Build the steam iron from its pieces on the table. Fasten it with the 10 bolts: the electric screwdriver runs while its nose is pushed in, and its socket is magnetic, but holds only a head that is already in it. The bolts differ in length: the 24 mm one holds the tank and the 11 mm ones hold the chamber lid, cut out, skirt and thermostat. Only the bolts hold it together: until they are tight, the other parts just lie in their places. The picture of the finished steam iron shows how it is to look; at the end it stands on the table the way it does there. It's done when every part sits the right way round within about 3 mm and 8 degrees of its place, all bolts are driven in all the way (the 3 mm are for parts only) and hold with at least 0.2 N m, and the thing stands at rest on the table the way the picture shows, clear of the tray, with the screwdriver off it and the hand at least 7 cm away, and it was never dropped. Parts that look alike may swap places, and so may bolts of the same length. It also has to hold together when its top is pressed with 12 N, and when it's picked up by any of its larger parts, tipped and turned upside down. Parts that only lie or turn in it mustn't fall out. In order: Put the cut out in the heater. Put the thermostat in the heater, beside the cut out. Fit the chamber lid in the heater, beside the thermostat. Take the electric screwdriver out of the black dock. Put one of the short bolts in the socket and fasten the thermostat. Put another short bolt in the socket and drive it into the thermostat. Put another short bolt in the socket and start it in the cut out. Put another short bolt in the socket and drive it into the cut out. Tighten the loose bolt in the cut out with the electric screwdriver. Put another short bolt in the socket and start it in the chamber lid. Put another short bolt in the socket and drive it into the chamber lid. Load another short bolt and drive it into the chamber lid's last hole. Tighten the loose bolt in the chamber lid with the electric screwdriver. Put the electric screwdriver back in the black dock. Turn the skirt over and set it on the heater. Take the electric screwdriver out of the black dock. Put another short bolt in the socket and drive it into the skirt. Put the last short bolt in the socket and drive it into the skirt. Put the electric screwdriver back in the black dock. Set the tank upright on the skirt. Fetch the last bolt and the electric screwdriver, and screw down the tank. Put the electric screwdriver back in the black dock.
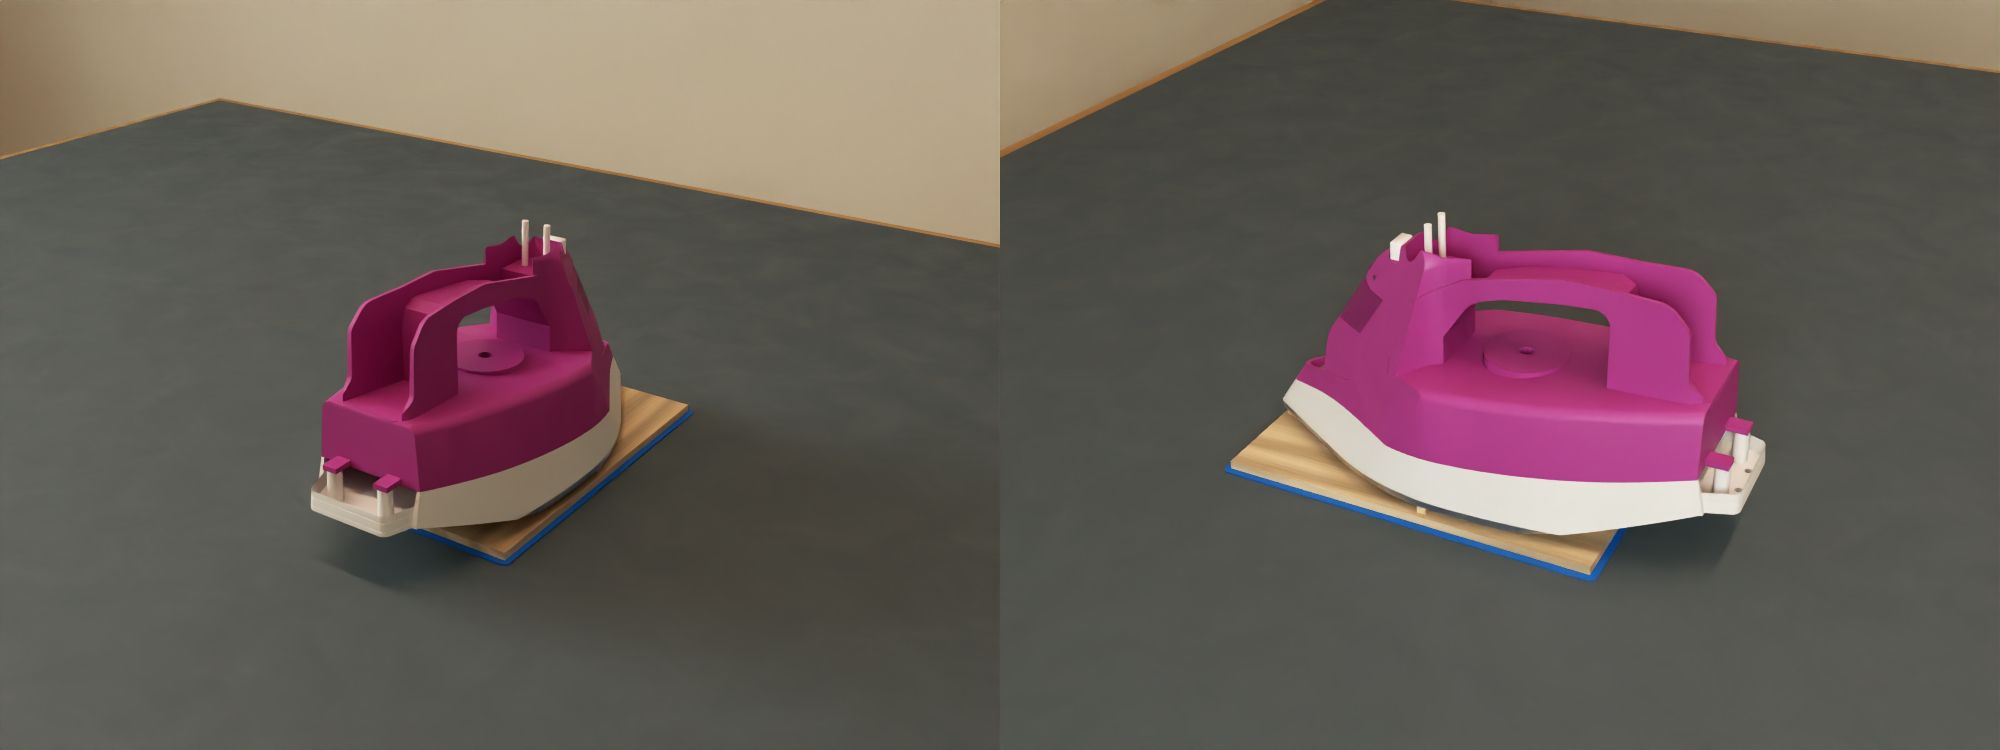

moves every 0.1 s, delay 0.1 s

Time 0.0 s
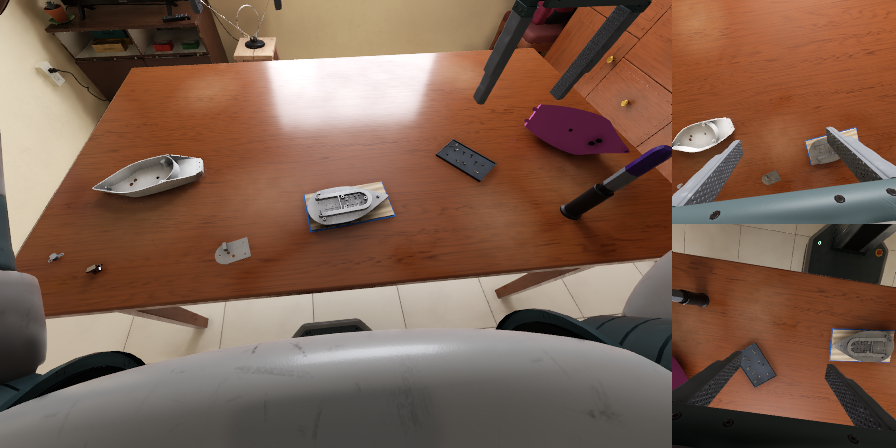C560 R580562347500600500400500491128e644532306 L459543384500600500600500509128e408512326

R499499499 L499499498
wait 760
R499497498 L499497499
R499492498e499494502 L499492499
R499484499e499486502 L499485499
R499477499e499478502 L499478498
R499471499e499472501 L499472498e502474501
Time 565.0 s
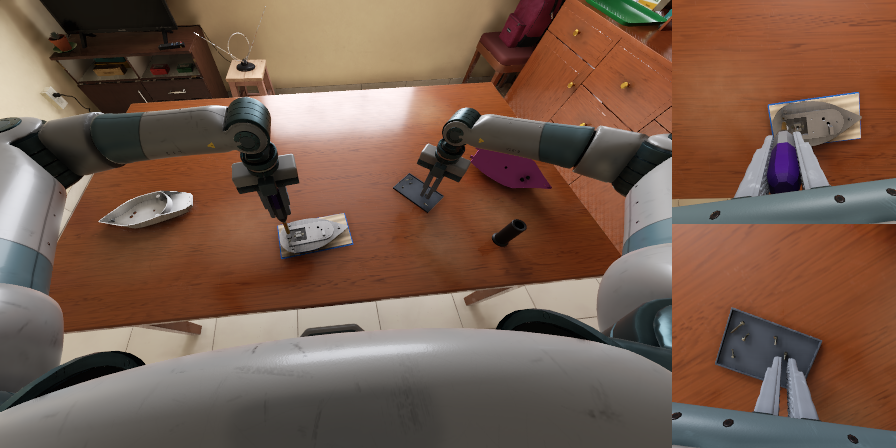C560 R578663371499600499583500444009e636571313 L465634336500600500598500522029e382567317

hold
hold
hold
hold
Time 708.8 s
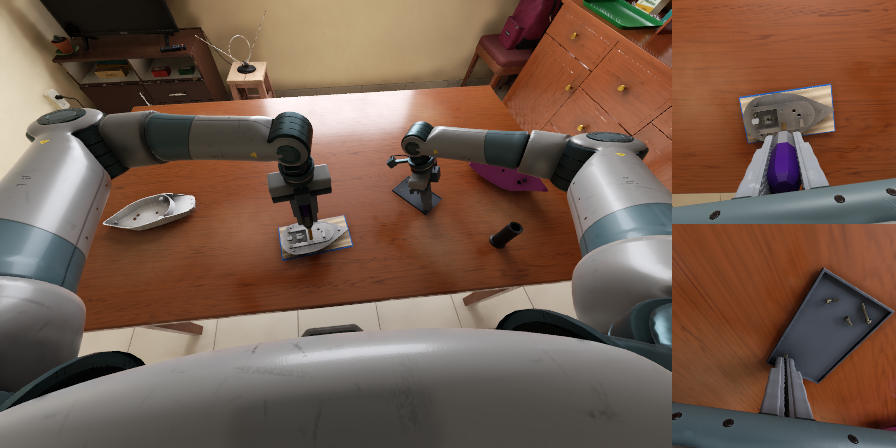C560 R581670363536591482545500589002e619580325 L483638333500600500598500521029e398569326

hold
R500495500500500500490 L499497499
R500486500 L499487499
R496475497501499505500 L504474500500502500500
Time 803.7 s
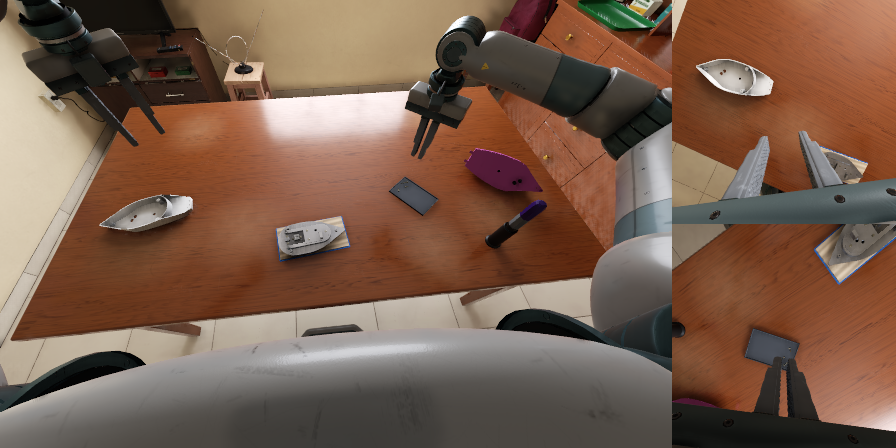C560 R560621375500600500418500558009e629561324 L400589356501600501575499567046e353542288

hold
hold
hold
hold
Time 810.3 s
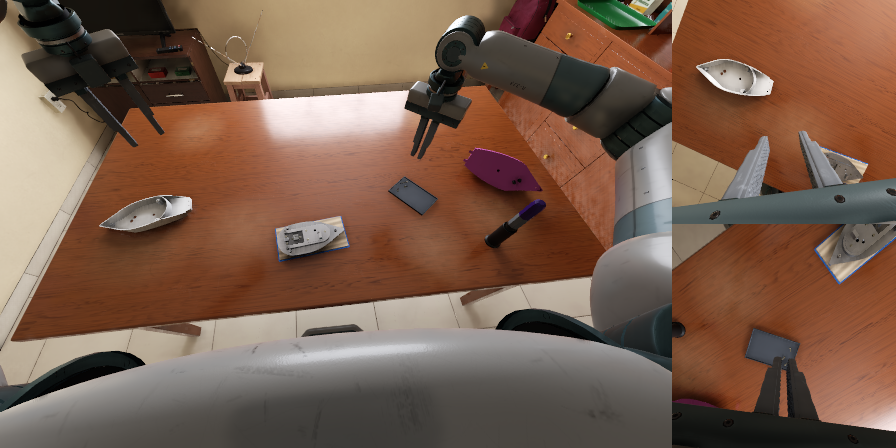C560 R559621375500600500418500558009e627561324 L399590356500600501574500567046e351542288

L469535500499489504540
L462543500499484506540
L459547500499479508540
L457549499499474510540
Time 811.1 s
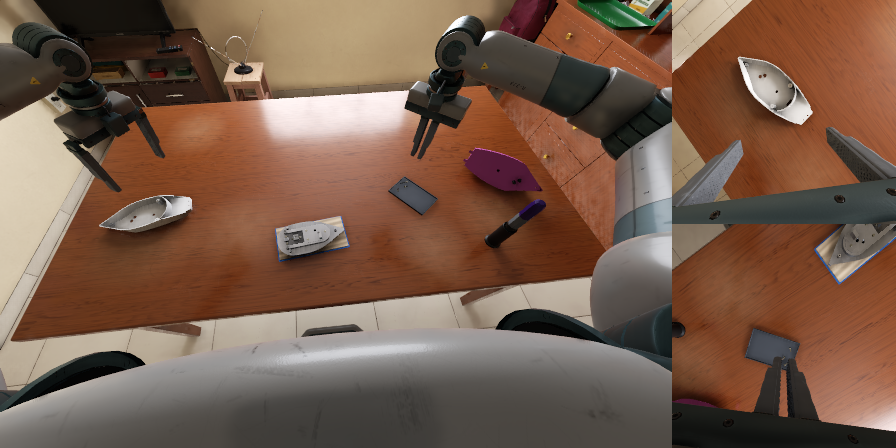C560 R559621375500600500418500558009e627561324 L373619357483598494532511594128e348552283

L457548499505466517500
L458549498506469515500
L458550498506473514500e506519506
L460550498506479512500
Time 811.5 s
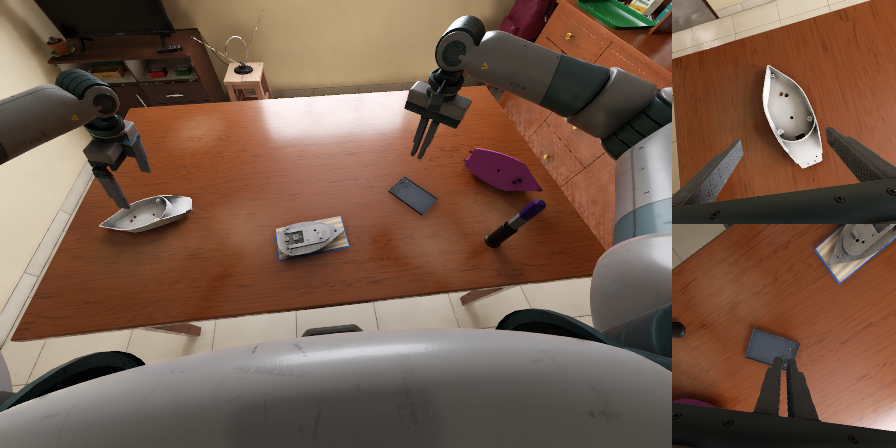C560 R559621375500600500418500558009e627561324 L359636357469594489492509599128e350559284

L463549499505483510500
L469543498505488507500
L477536497503492505500
L484528496502496503500
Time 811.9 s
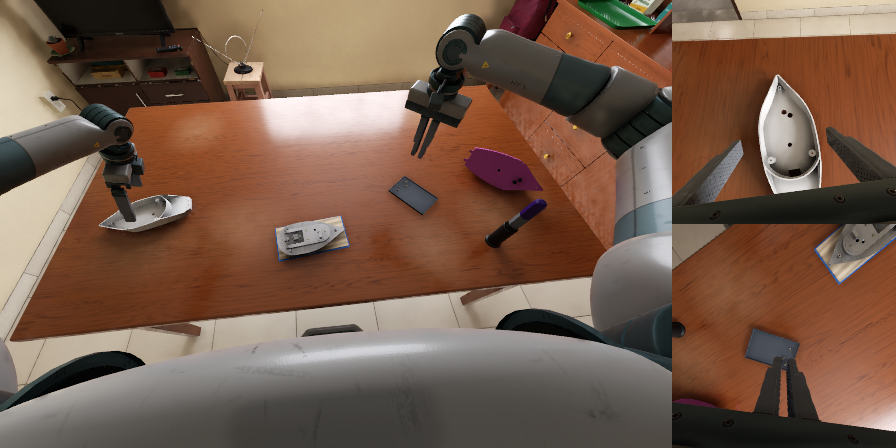C560 R559620375500600500418500558009e627561324 L346652356461591487471502596128e352565286

L489523496
L493516497
L496511498501500500500
hold
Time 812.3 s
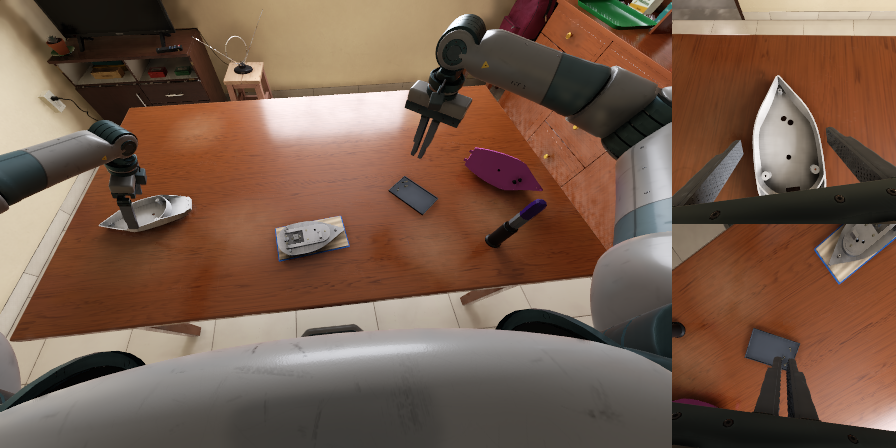C560 R559620375500600500418500558009e627561324 L342660355460591486469501595128e353569286

L500501499
hold
hold
hold
L500499499
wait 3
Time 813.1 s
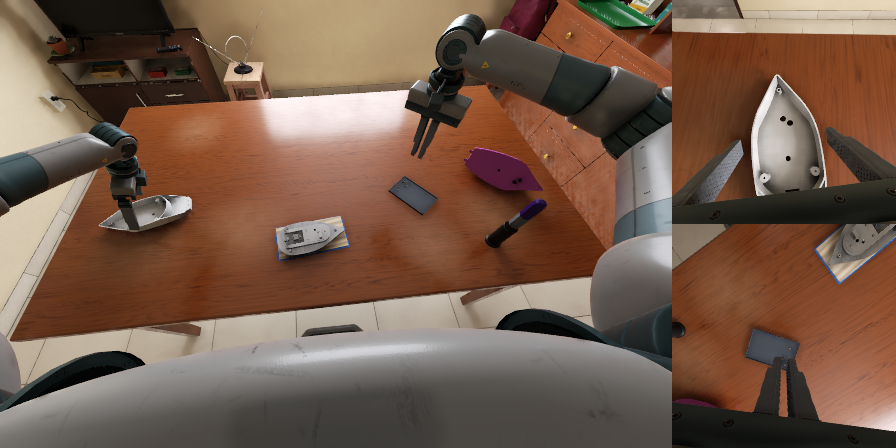C560 R559621375500600500418500558009e627561324 L342661356460591487469500595128e352570285

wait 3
L500500499
L498504499
L497508499500500501500
L495511498
L495512498
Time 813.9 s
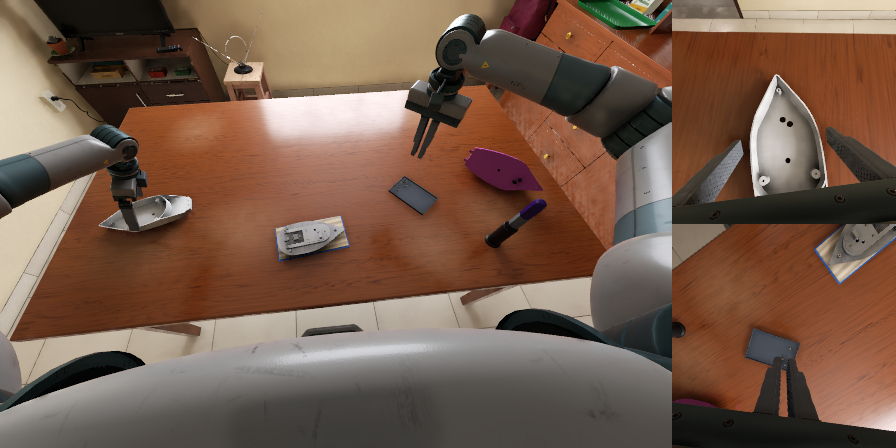C560 R559620375500600500418500558009e627561324 L341663356460591487469500595128e353570286

L495512497
L496510498
L497506498
L499502499
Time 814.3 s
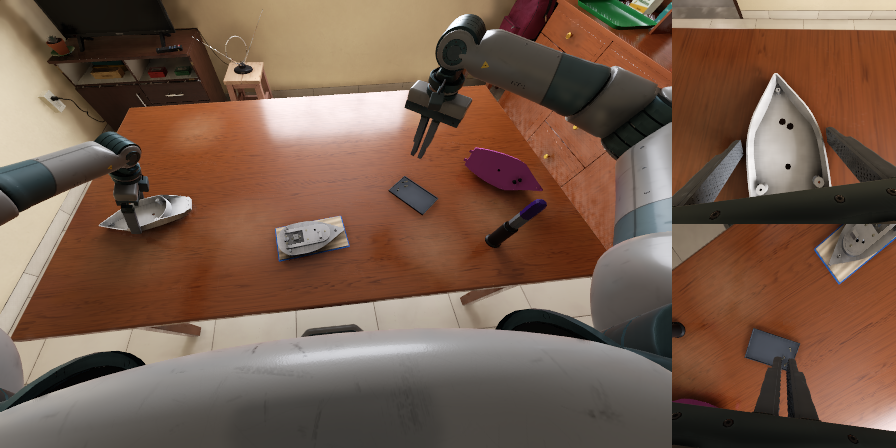C560 R559620375500600500418500558009e627561324 L339667355459590487469500595128e353572286

hold
hold
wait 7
L501499499500500500460
L501499499500500500460
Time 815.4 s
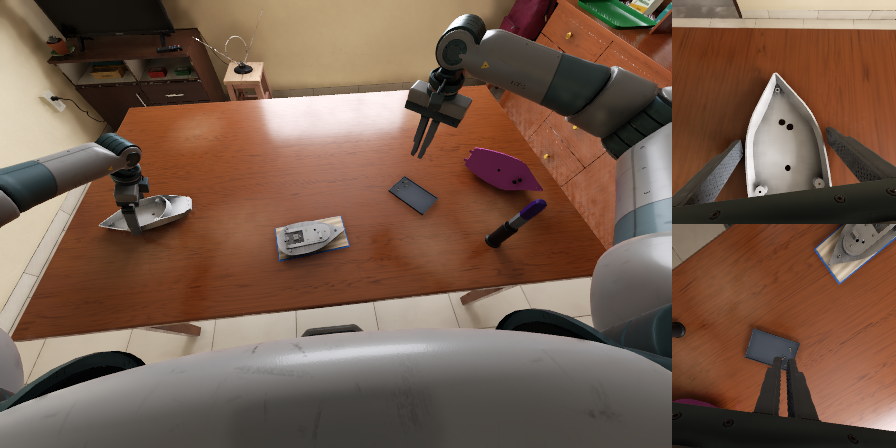C560 R559620375500600500418500558009e627561324 L339668355459590487469500595127e354573286

L501499499500500500460
L501499499500500500490
L501499499500500500490
L500499499500500500490
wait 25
L501499499
hold
hold
hold
hold
hold
hold
hold
hold
hold
hold
hold
hold
hold
hold
hold
hold
hold
hold
hold
hold
hold
hold
hold
hold
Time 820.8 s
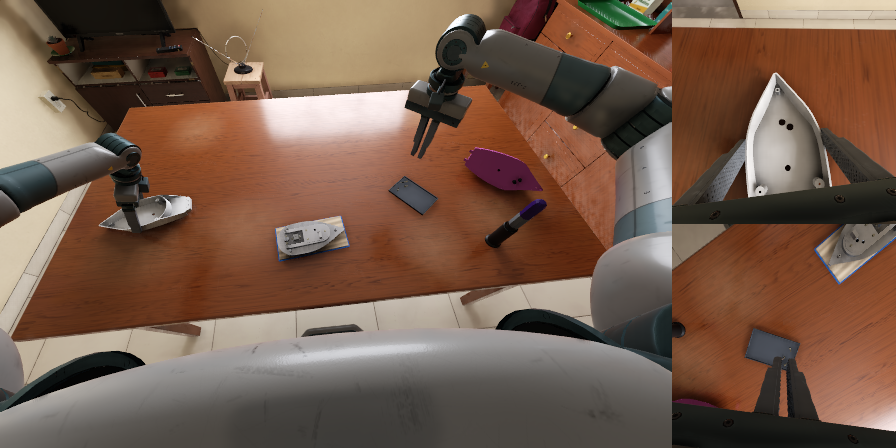C560 R559620375500600500418500558009e627561324 L339668355459590487469500595112e354573286

R497499498500501501500 L501496499
R487499496499504503500 L501488499
R474499493498508507500 L501477499
R459499489497514512500 L503465499500500499500
R447499486495520517540 L510459498501498496500
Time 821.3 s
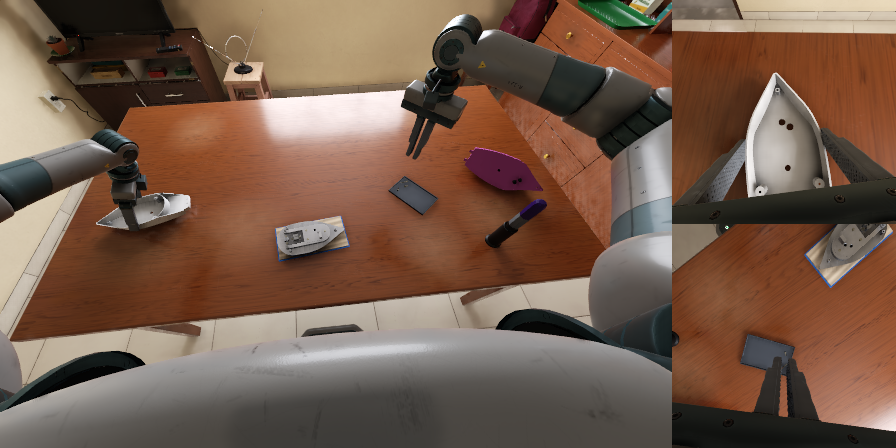C560 R554620374496600499422497562009e626561325 L339664355459590487469500595112e353571285

R440499484491527522540 L528459498503496491500
R438499484487531526540 L545463496504494486500
R441497485484533528540 L559469496505492482500
R445496487481533529540 L565473495506490478500
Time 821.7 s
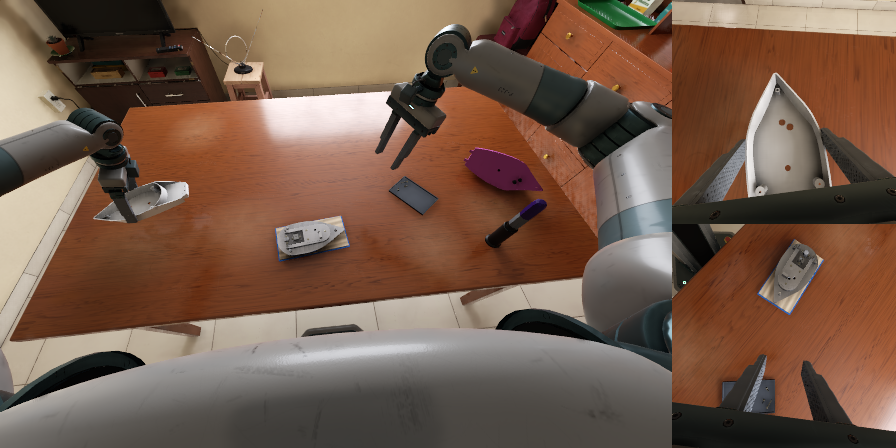C560 R535620369470595494446489583068e624567325 L349651354469595489465500594112e350566282

R449494488478532528540e502529489 L570477496507487473500
R452494489475530528534 L572479496507485468500
R454493489472528527500 L575481496506483463500
R455493489470526527500 L576481496505482460500
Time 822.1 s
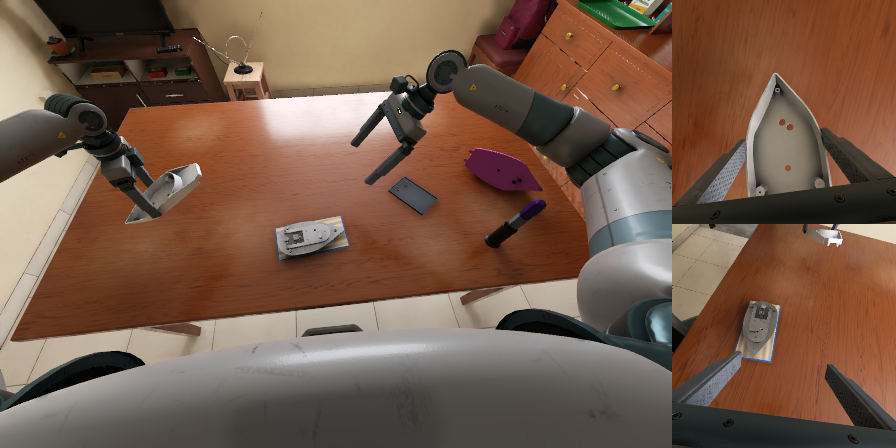C560 R517619366439578488482501598128e624577322 L371644353501600494452506588112e346564277

R455492490468524526500 L575479497503481457500e492507478
R454492490466521526500 L574478498502481455500
R453491490464519526500 L572477498500481454500
R450491489463516525500 L571476498499482454500
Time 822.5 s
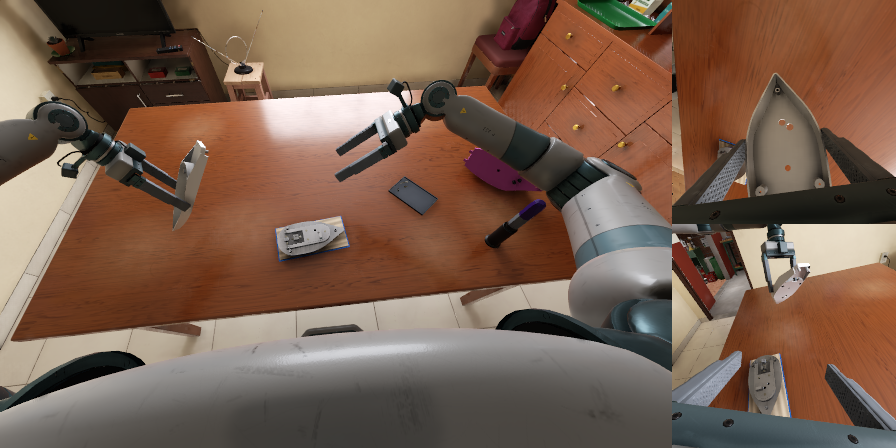C560 R501617362416551483503536593128e623589318 L396637352547588502443529577112e343566269

R446491488463513524500 L570475497497484454500
R442490487465509523500 L570474497495485454500
R442493486469506519500 L569474497494487456500
R447493487476504515500 L568474497494490460500
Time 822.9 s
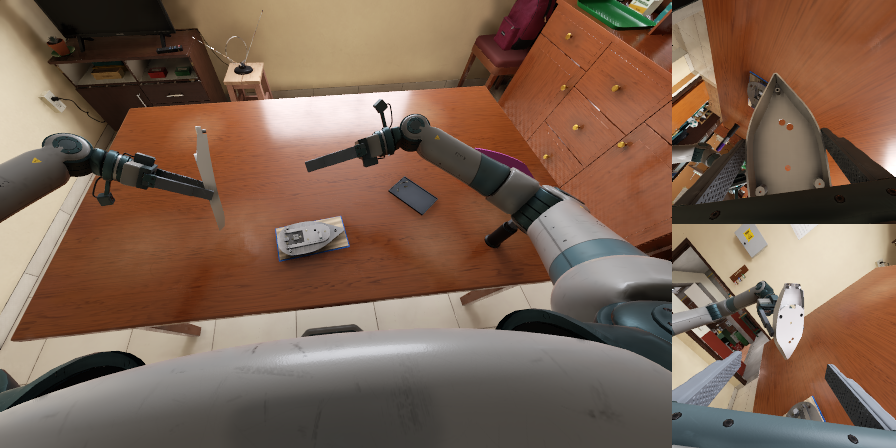C560 R483614359403518481500572569128e613605315 L420629351584553511453560565112e343573263

R458496489484502510500 L568476496494492464500e513538500
R468497492491501507500 L567478496495494469500
R476499494 L566481495495496474500
R481499495 L561482494496497478500
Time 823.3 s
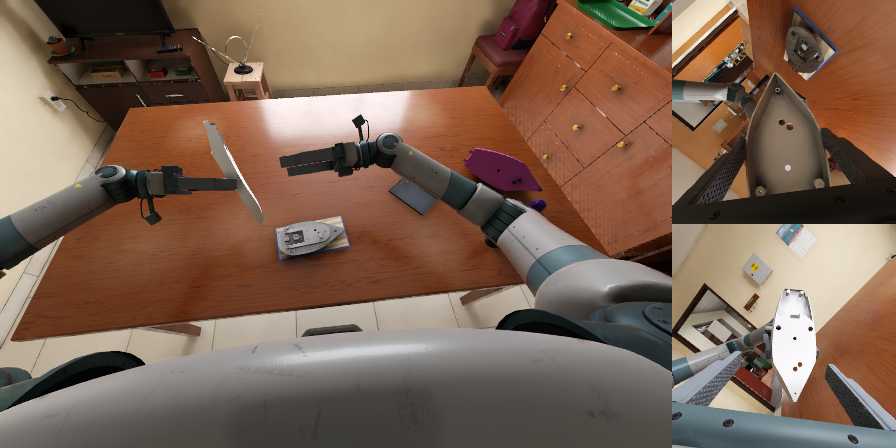C560 R469613356402503482492584554128e601615314 L442622350597517516476579557112e347585262

R487499496 L551485494497498483500
R492499498 L539488495498499488500
L523492497
hold
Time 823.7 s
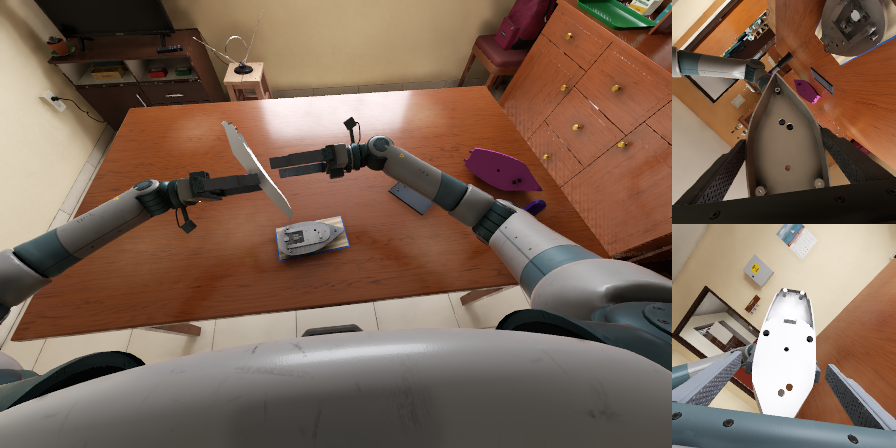C560 R464613355402502482492584554128e597617314 L458617348598499518491584553112e352596263

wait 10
L502499499
hold
hold
hold
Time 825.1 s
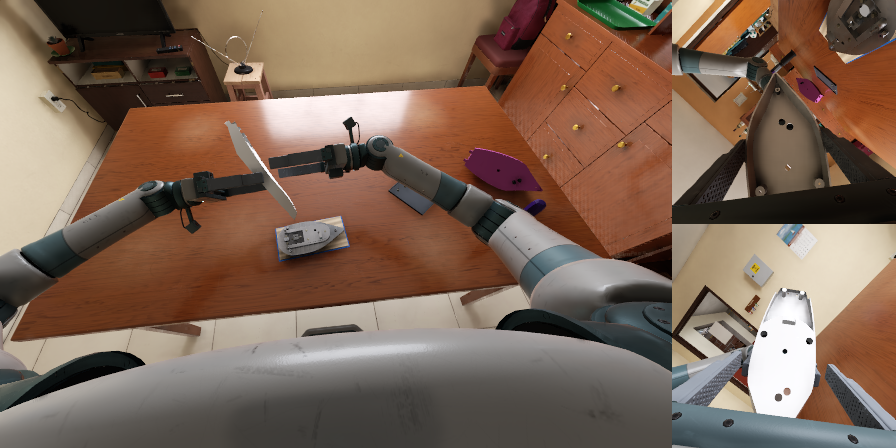C560 R463613355402502482492584554128e597617315 L460617348598498518492584553112e353598264

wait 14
R495498498499500500500
R489498497499501500500
R484498496
R484498496
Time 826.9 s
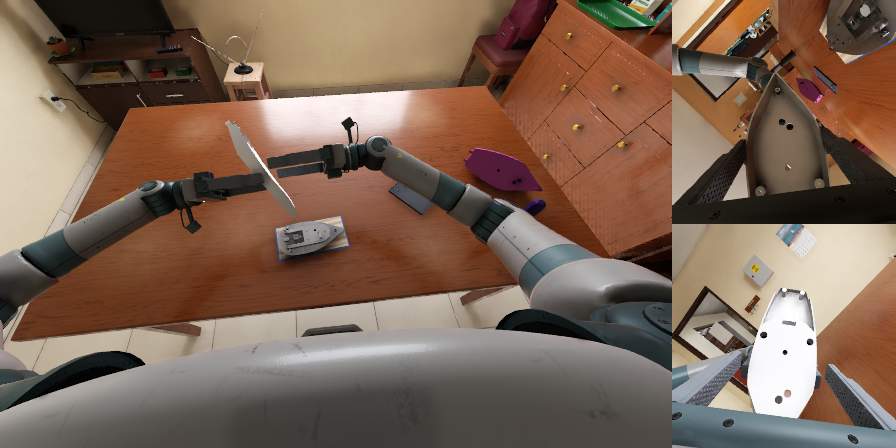C560 R462613355402502482492584553128e596617315 L460617348598498518492584553112e353598264

R486498496
R487499496
R488499497
R489499497
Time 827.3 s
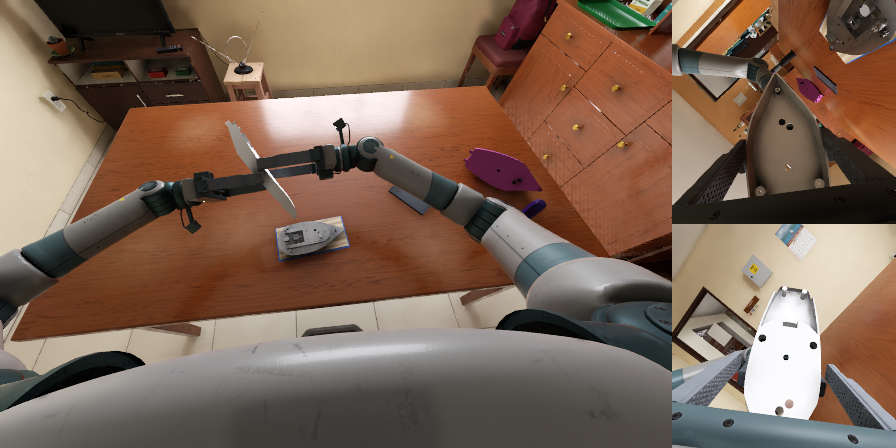C560 R457613354402502483492584553128e592617316 L460617348598498518492584553112e353598264

R492499498
hold
hold
hold
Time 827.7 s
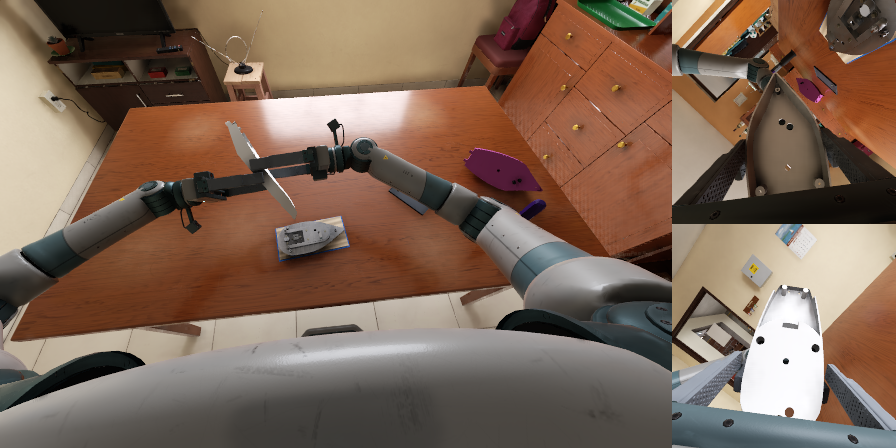C560 R453613353402502483492584553128e590618317 L460617348598498518492584553112e353598264

hold
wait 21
R501499499500500500460
R501499499500500500460
R501499499500500500460
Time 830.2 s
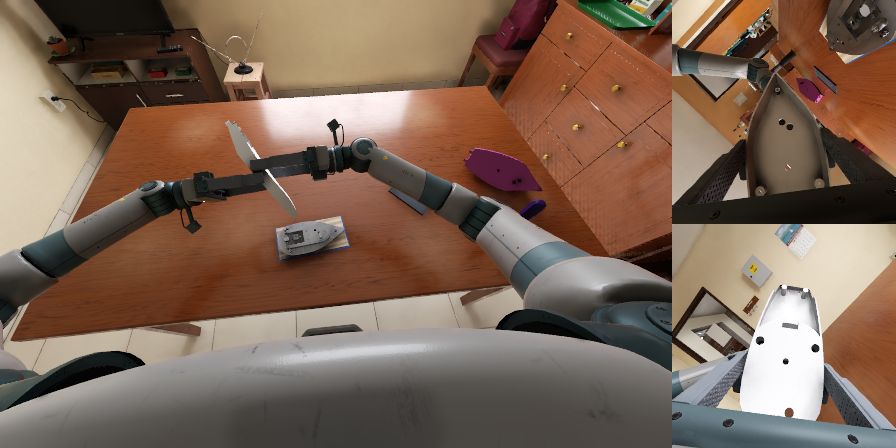C560 R453613353402502483492584553111e590617317 L460617348598498518492584553112e353598264

R501499499500500500490
R501499499500500500490
R501499499500500500490
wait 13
L501499499501500500514
L501499499501500500510
hold
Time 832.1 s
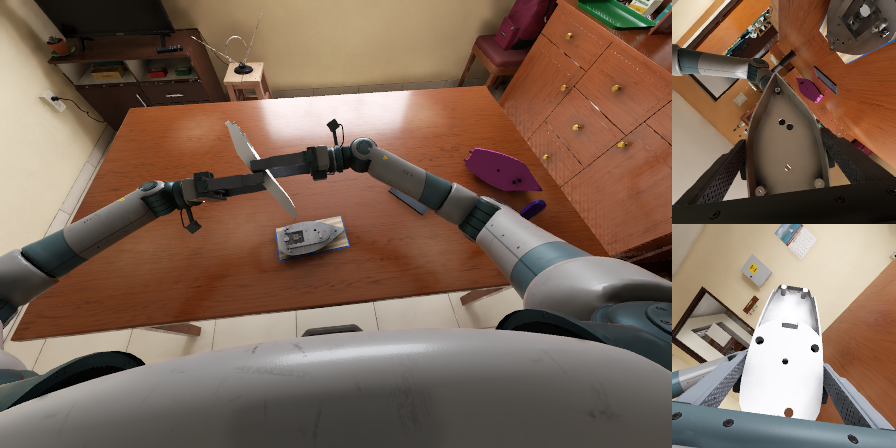C560 R453613353402502483493584553111e590617317 L460617348598498518492584553116e353598263

R502498499
hold
hold
hold
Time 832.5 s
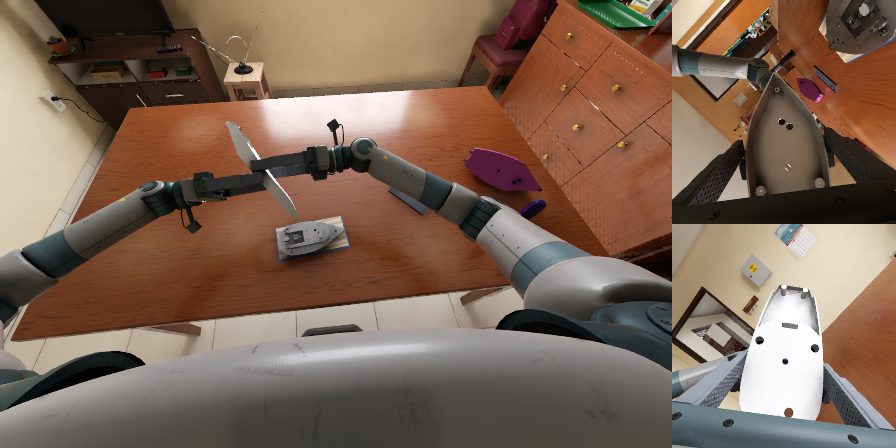C560 R453613353402502483493584553111e590617317 L460617348598498518492584554122e353598263

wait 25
L500499499
L493499498
L483500496
L472501494503500504500
R501499498 L464502492506500510500
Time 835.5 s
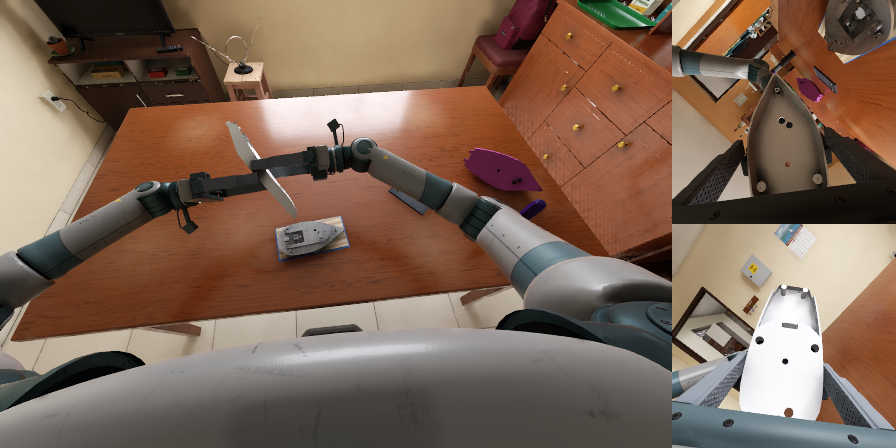C560 R453613353402502483493584553111e590617317 L456617348598498518492584554122e352597262

R505506493504500498500 L462503491514501521500
R510516486510499494500 L463504491520503530500
R516528479520497487500 L467505491525507537500
R520535474528495481500 L471506492525510539500
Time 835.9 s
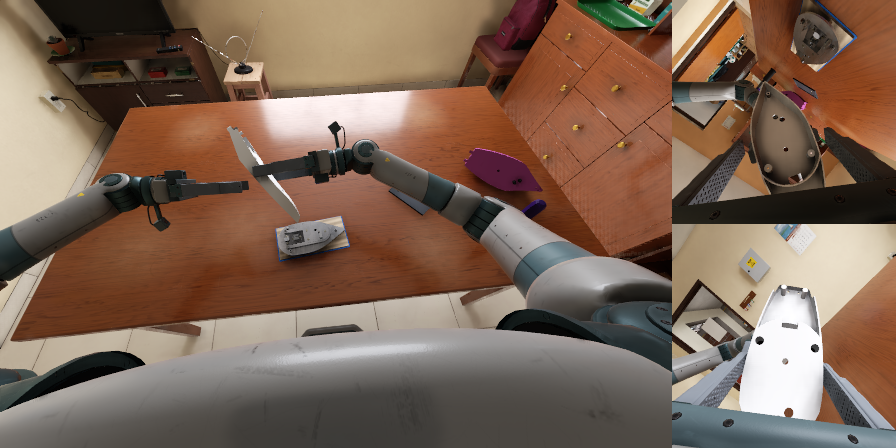C560 R455616351402507483496581558111e592617317 L444619345597519518474570567122e346587258

R522539474534491475500e527450526 L473506493525514540500
R521539476537488473500 L474506493523516540500
R520537480538484471500 L475505493522519540500
R520536482537481471500 L475504493520522539500
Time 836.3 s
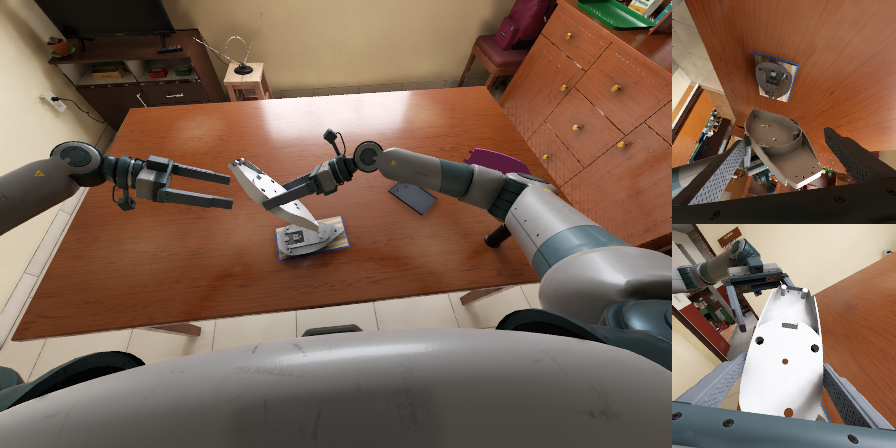C560 R461630343410541483507552585110e601604323 L435621343582555515463532587122e341574257

R521538482535478471500 L475503494517525539500e503480523
R522541483532476471500 L474503494515527538500
R521544484527477473500 L473501493512529538500
R518543486521479477500 L470500492509530538500
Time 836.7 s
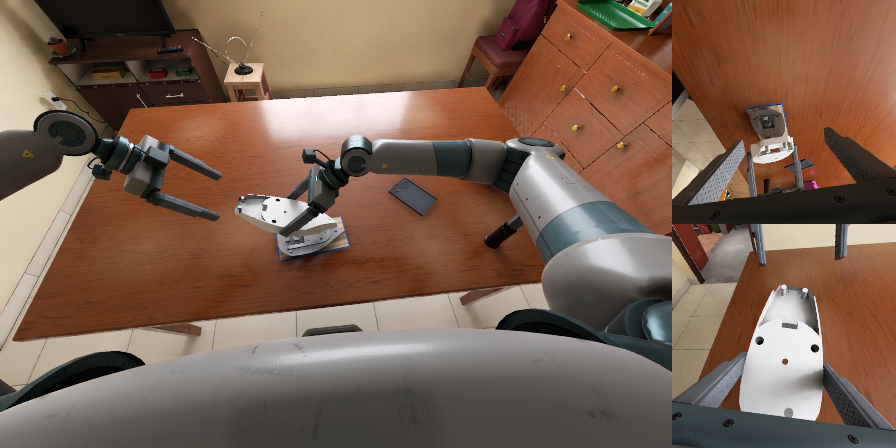C560 R468644337434574486494514599110e597589333 L426623341554583510484499599122e341567263

R513537490514485484500 L467498491505531537500
R508528495507491491500 L464497490502532535500
R504521498503496496500 L465496490500528530500
R502516498 L469495489498523524500
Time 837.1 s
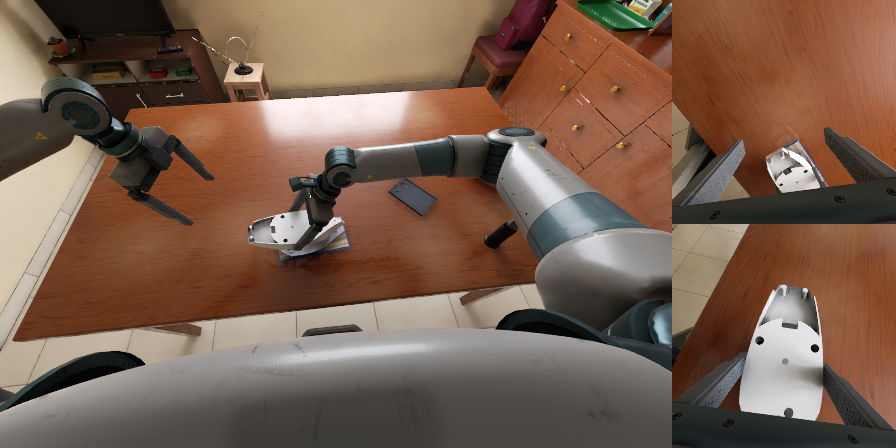C560 R472656334451586489479500598111e589586337 L415623338518598503522493597122e345563272

R500512498 L479495492498515516500
R500508499
hold
hold
